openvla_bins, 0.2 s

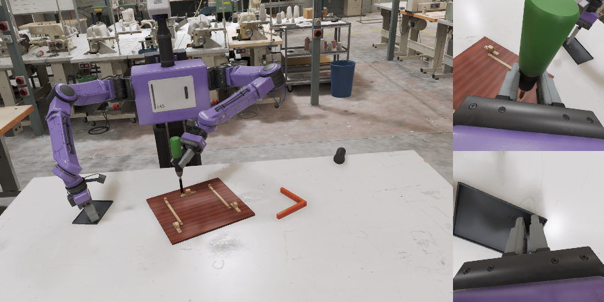R -481 235 1406, 26 83 49, 42 36 -83, 12. L -179 43 1446, -51 77 -39, -78 -21 59, 31. Base. Camera 1562, -7 -90 -43

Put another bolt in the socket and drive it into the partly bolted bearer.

128 128 128 128 128 128 32 128 128 128 128 128 128 0 128 128 128
